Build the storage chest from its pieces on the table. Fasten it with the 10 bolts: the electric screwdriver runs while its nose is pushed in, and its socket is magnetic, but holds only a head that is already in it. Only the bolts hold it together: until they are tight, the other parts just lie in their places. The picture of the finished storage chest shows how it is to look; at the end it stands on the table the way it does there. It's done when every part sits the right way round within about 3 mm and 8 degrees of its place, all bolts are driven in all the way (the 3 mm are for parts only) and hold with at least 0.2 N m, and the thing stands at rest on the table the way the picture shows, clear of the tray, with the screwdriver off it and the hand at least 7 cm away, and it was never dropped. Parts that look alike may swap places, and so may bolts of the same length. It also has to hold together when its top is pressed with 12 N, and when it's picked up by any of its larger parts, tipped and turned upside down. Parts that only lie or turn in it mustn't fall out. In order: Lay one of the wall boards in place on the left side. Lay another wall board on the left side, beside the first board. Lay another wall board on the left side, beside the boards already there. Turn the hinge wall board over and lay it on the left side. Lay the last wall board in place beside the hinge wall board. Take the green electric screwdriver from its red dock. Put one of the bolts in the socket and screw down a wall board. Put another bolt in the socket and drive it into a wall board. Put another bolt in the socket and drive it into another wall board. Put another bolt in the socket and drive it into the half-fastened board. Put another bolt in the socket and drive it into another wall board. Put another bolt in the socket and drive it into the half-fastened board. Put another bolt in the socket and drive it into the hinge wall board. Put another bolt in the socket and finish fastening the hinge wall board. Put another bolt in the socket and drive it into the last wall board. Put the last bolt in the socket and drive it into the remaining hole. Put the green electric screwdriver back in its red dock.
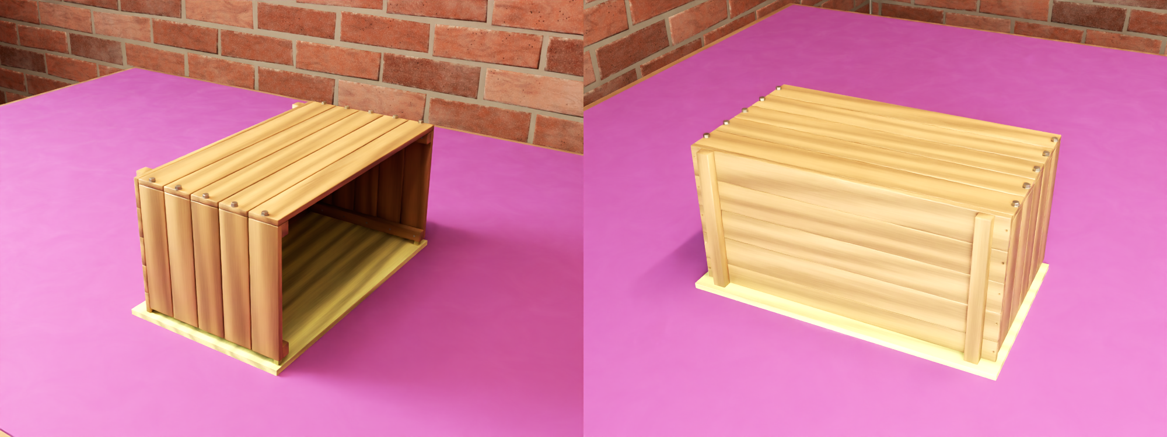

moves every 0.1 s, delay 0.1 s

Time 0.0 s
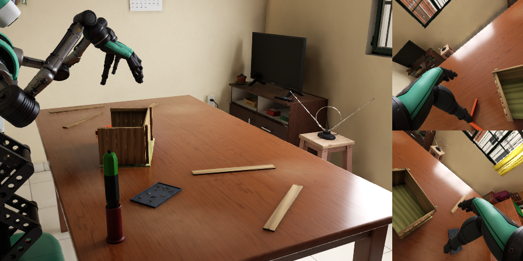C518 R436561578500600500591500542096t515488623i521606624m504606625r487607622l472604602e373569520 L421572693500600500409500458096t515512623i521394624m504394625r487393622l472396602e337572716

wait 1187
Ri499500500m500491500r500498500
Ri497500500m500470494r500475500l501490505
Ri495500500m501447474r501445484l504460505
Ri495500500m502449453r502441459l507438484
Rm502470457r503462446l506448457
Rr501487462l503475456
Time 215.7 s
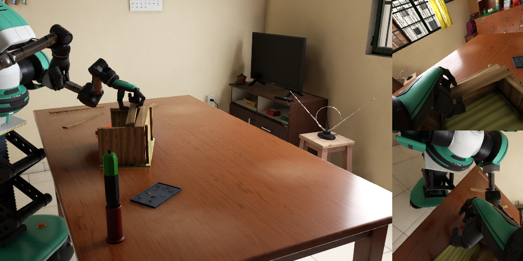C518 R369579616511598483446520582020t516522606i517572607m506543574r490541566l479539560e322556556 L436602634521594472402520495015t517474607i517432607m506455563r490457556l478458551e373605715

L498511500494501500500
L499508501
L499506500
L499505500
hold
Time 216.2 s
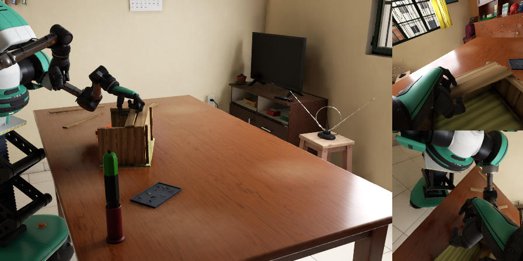C518 R369579616511598483446520582020t516522606i517572607m506543574r490541566l479539560e322556556 L435607633521591464402520494015t517474607i517432607m506455563r490457556l478458551e370610718

hold
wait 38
Lt500492497
Lt500495498i501506498
Lt500496498i501504498
Lt500497499i501503499
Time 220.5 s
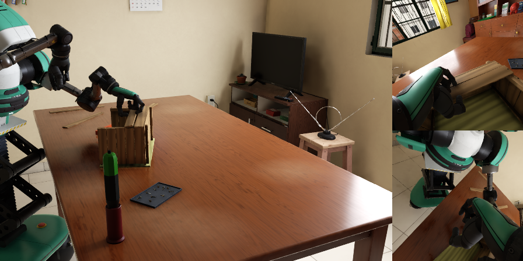C518 R369579616511598483446520582020t516522606i517572607m506543574r490541566l479539560e322556556 L435608633521591464402520494016t517474607i517432607m506455563r490457556l478458551e370610719

Lt500498499i500502499m500500502r500501501l500500501
Lt500499500m500501503r500501503l501501502
Li500501500r500501502
Lm500500499r500499500l501500500
Lt500501500i501500500r500499498l500500499
Li500499500m500499498
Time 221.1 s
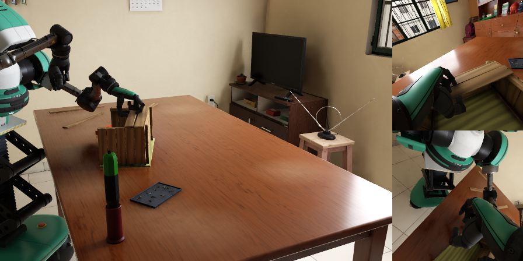C518 R369579616511598483446520582020t516522606i517572607m506543574r490541566l479539560e322556556 L435608633521591464402520494015t517474606i517432607m506456565r490458558l479459553e370610719

Lt500502500i500498500l499499499
Lt500503500i500497500
Li500498500m500501502r500501502l500500502
Li499499500m500501506r500502503l500501502
Lr500503505l501502505
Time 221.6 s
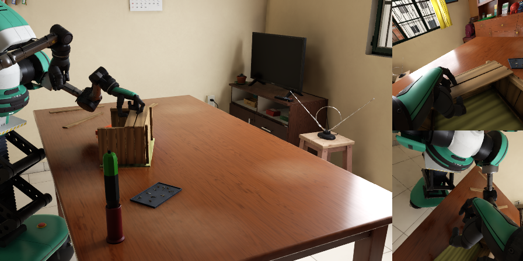C518 R369579616511598483446520582020t516522606i517572607m506543574r490541566l479539560e322556556 L435608633521591464402520494020t517477606i518429607m506455564r490457557l478458552e370610719

L501499500m500500506r500501506l501501503
L502498500m500500505r500501505l501502503
L502498500m500500505r500500504l501501503
L502499500
L503500500r500500502
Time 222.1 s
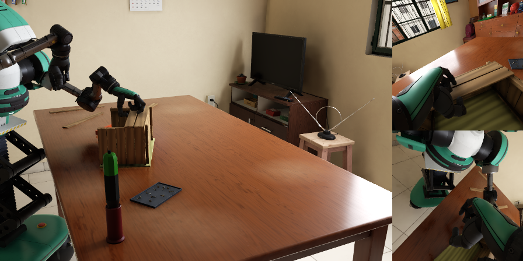C518 R369579616511598483446520582020t516522606i517572607m506543574r490541566l479539560e322556556 L436608633521591464402520494020t517478606i517429607m506456573r490460564l479461557e370610718

L503501500l500500501
L502501500l500500501
L502500501
L502499501
L502499501
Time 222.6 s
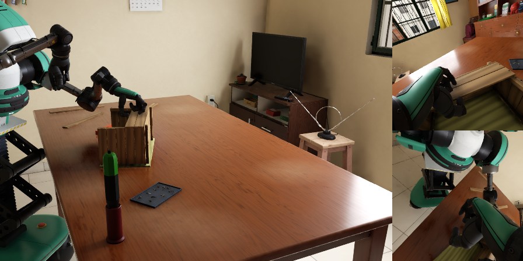C518 R369579616511598483446520582020t516522606i517572607m506543574r490541566l479539560e322556556 L437608633521591464402520495020t517478606i517429607m506456574r490460566l479461559e370610718

Lt499499500
hold
L500500500
L499500500
L498500500t499498499
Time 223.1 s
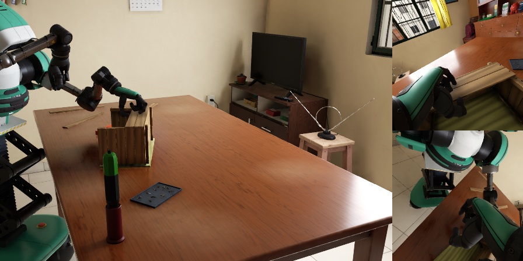C518 R369579616511598483446520582020t516522606i517572607m506543574r490541566l479539560e322556556 L437608633521591464402520495021t517479607i517429607m506456574r490460566l479461559e370610718

hold
hold
hold
hold
hold
hold
Lt501500500
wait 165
L500496500
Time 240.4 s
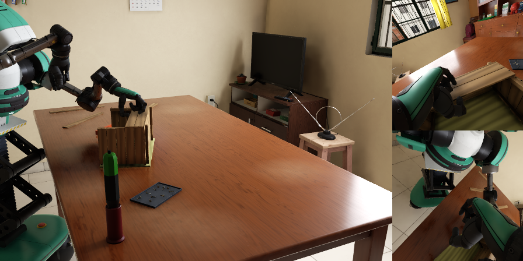C518 R369579616511598483446520582020t516522606i517572607m506543574r490541566l479539560e322556556 L437608633521591464402520494020t517477606i517429607m506456574r490460566l479461559e370610718

L500488500
L499481505t499505500i500496500e505490503
L498477519501501500500i499496500
L498478535501502501500
L498482547501503501500t500501500
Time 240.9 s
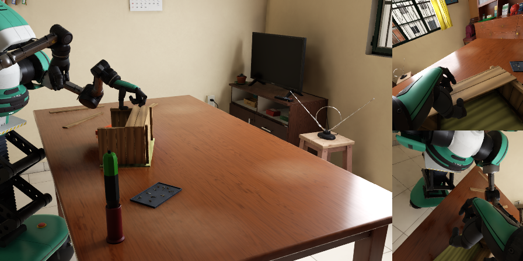C518 R369579616511598483446520582020t516522606i517572607m506543574r490541566l479539560e322556556 L436600638520591465402520495026t516482606i516426607m506456574r490460566l479461559e372607720

L498486552502503502500
L498487553502503502500
L497488553502503502500
L495491553502503502500
L495493554502503502500e486496541
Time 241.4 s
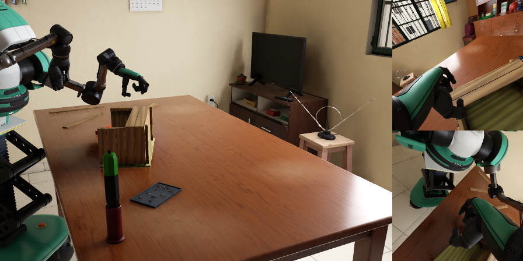C518 R369579616511598483446520582020t516522606i517572607m506543574r490541566l479539560e322556556 L435593665516593466402518501026t516482606i516425607m506456574r490460566l479461559e369606738

L495496554502503502500
L495497555502503502500
L495497555502503502500
L496495554502503501500
L497495553502503502500
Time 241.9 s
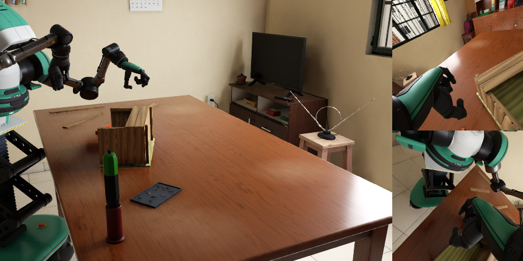C518 R369579617511598483446520582020t516522606i517572607m506543574r490541566l479539560e322556556 L432591693512594468401515507026t516482606i516425607m506456574r490460566l479461559e360605758

L498497552502503502500
L498499551502503502500
L497500551502503502500
L496500552502502502500
L495500554502502501500
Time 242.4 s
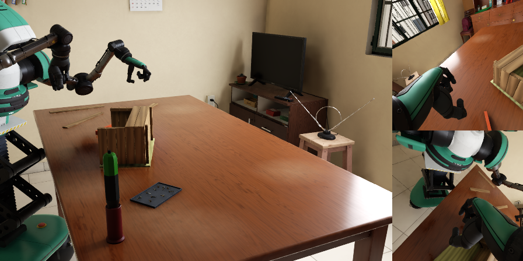C518 R369579617511598483446520582020t516522606i517572607m506543574r490541566l479539560e322556556 L430591720508595470401512512026t516482606i516425607m506456574r490460566l479461559e348602772

L496501555503503501500
L497504554503503502500
L498507553502503502500
L498512553502503502500
L497517552502503502500
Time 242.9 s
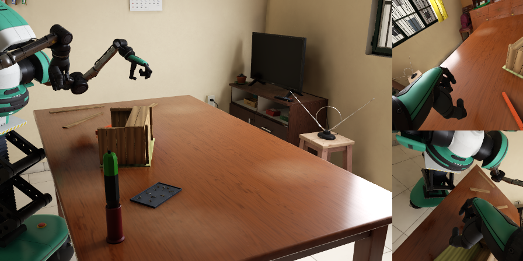C518 R369579616511598483446520582020t516522606i517572607m506543574r490541566l479539560e322556556 L429593749504596473402509518026t516482606i516425607m506456574r490460566l479461559e339602778

L497521550503503502500
L496525548503503502500
L496529546503502502500
L496533544503502502500
L496535541502503502500
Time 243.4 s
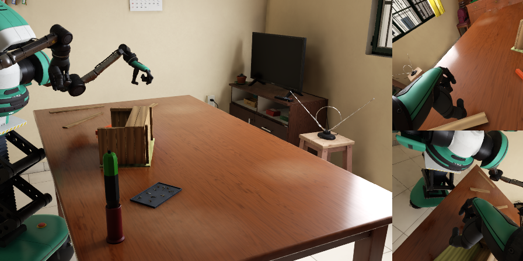C518 R369579617511598483446520582020t516522606i517572607m506543574r490541566l479539560e322556556 L427606774500597476403506523026t516482606i516425607m506456574r490460566l479461559e335604779

L496536538502503501500
L497537536503503501500
L498536536503502502500
L499535536502502502500
L499536533502502501500
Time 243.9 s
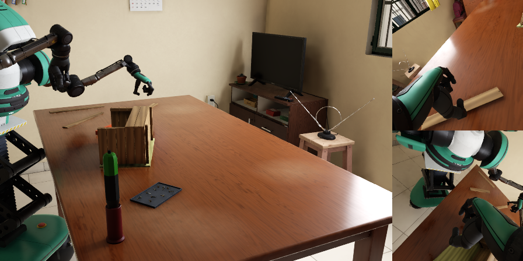C518 R369579617511598483446520582020t516522606i517572607m506543574r490541566l479539560e322556556 L425625794496598479404502528026t516482606i516425607m506456574r490460566l479461559e333605779

L498536525502502501500
L499529514
L500519505
L500509500
hold
